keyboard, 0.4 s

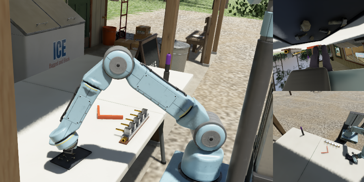R -204 682 1098, 2 65 76, -100 -3 6, 8. Base. Camera 720, 3 36 93, 100 -9 0

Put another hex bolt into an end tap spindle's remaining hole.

> d22 r34 w13 k1 e12 j12 x8
